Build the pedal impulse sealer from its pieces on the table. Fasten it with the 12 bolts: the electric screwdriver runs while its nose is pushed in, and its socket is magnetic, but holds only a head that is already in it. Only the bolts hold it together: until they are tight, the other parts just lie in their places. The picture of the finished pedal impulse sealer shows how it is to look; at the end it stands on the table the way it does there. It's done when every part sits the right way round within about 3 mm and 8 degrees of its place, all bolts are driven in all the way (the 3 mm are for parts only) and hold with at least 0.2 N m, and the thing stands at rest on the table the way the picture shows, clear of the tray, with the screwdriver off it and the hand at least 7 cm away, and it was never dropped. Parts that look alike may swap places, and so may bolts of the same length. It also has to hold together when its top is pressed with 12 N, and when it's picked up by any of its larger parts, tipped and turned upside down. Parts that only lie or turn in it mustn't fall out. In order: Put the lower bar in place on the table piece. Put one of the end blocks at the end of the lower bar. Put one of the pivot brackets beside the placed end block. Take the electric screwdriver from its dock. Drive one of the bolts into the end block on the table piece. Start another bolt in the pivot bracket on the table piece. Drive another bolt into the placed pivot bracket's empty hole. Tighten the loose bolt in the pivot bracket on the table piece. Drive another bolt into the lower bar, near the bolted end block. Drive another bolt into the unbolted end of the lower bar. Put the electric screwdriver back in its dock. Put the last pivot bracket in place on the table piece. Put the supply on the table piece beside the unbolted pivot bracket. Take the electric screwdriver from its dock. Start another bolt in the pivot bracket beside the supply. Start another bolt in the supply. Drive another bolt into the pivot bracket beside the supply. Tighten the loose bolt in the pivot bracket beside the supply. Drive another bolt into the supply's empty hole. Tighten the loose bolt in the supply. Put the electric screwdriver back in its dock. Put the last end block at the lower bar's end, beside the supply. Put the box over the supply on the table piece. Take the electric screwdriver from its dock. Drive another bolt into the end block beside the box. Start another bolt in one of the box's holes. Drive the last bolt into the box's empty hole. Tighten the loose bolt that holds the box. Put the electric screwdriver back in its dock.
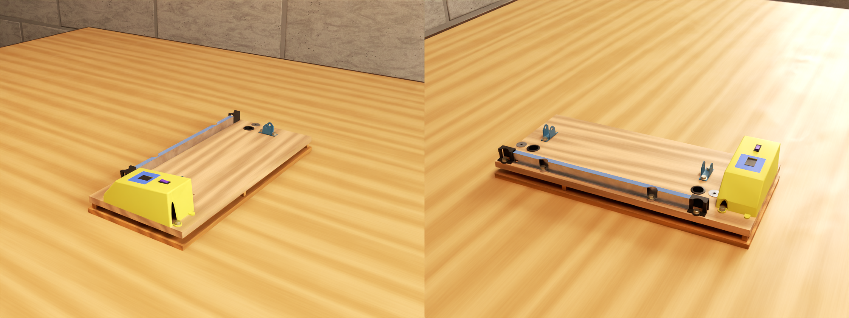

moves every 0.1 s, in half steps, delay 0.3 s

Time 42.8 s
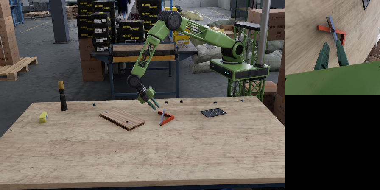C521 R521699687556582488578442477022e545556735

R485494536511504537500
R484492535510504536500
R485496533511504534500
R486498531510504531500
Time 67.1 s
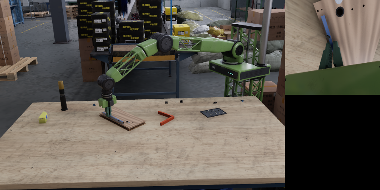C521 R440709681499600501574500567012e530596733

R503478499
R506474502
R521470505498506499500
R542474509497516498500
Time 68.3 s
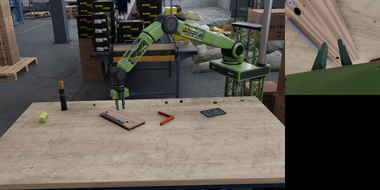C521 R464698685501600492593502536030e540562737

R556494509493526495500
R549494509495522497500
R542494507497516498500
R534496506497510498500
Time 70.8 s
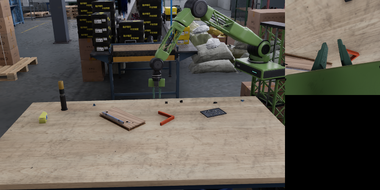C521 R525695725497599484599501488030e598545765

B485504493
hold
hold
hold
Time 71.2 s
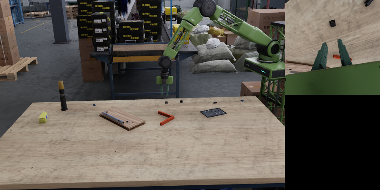C521 R537695734496599484599501484030e610545771

hold
hold
hold
hold
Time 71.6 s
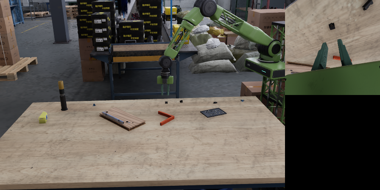C521 R537696734496599484599501483030e609545770

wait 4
R500502500
R498512499
R498522496
R498532496
R499536497
R499532497
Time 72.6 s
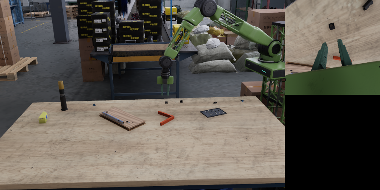C521 R536697734496599484599501483030e608547770

R500524500
R500512500
R500504500
hold
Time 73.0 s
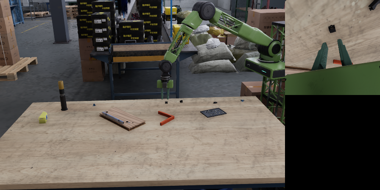C521 R536704733497599485599501484030e606552769

hold
hold
hold
hold
hold
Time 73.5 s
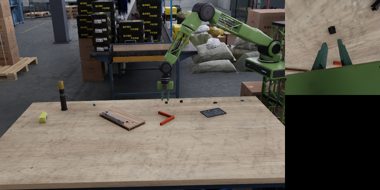C521 R536705734496599484599501483030e606552769

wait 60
R499494502
R501484503501500498500
R504480505508500498500
R504486508518500498500
R504496508528500495497
R503502509533500494500
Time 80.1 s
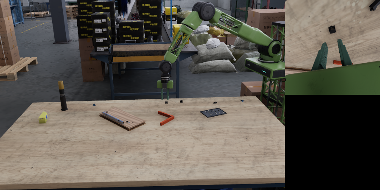C521 R537703734497599487599501483030e607550769

R503504509535498495500
R502502511535498495500
R502502511535500495500
R505502511535500495500
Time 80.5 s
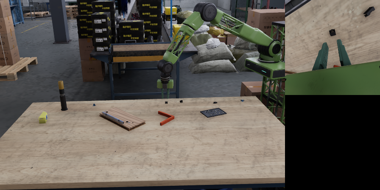C521 R537702737501600510599501484027e608553761

R505502511535500495500
R503502509536500493500
R503504509538500494500
R503504509537500496500
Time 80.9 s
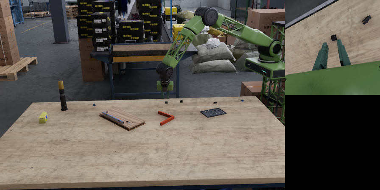C521 R538702739504594535599501485027e608560753

R505502511535500495500
R503502509536500493500
R504504508535498495500
R504504505532498495500
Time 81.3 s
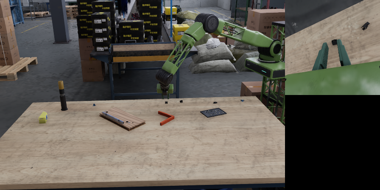C521 R538703742508579561599501485027e607571745

R503502507531500494500
R501504503525500495500
R501506503519500496500
R502510504513500499500
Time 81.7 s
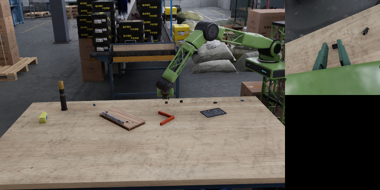C521 R539703744510564576599501485027e606583738

R501514503
R502506501503500499500
hold
hold
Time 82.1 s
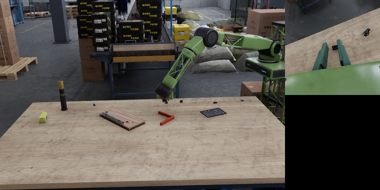C521 R539705744511557582599501486027e605590736

hold
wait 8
R502504501500498500500
R502508501
R503510499500498500500
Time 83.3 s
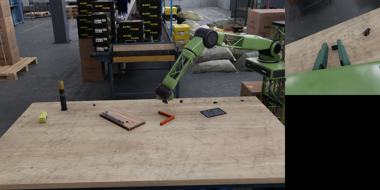C521 R539705744511556582599501486027e605591735

R502510501
R500510500500498500500
R500512500
R500510500
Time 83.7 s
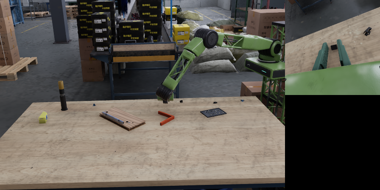C521 R540708745510556582599501487027e605591735

R497506501
R498506499
R501506498
R500504500
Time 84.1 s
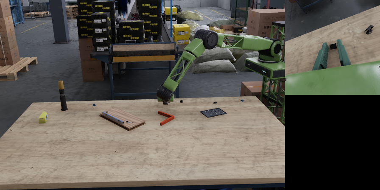C521 R540710745510556582599501488027e605593735

R500502500
R502504501
hold
R500502500
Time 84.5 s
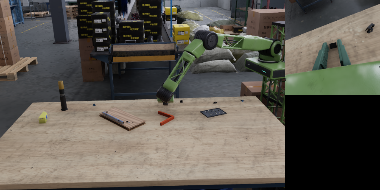C521 R540711744510556582599501488027e605594735

R498502499
R498504499
R500504500
hold
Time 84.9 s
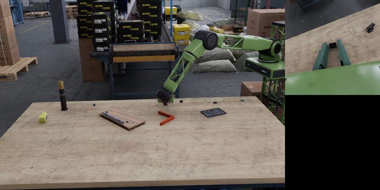C521 R540711744510556582599501488027e605594735

R500500500
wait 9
R500500500500500500487
hold
hold
hold
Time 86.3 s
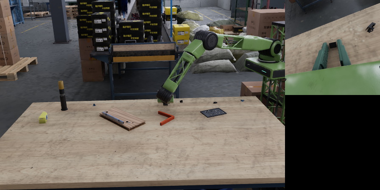C521 R540711744510556582599501488027e605594735

hold
R500500500500500500495
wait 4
R500498500497502501500
R502494501492502502500
R502492501483504503500
R501494498473506504500
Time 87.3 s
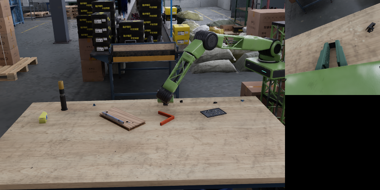C521 R540711744510557582599501487018e605594735

R501500498468506505500
R499498497465508505500
R499498497464508507500
R500498500463508508500
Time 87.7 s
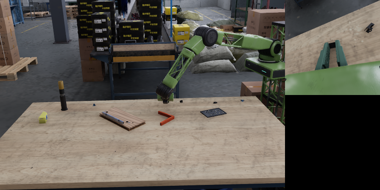C521 R540710744511570570599501484018e605584740

R501496498463508508500
R499496497464508507500
R499498497466508508500
R499500497464508510500
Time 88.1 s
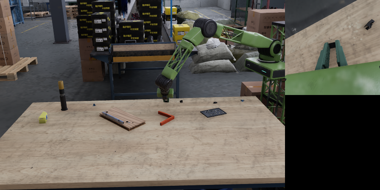C521 R540710744510585551598502478018e605570749

R499498497463506511500
R499498497464508510500
R501500496464508510500
R501500496465506512500
